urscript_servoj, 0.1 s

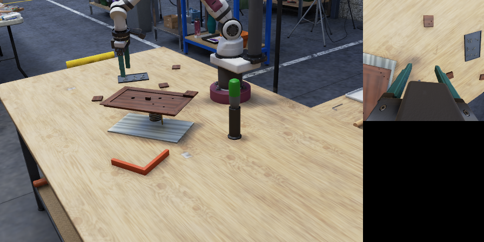R joints 24 30 97 -30 62 9, 368 -211 150, -6 -17 -98, -66 -73 17, 62. Camera 957 1205 667, -45 -77 -45, -84 53 -6
servoj([0.4171, 0.5256, 1.6925, -0.5203, 1.0762, 0.1585])
rq_move(58)

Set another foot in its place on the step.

servoj([0.4990, 0.6821, 1.4924, -0.4612, 1.1172, -0.0121])
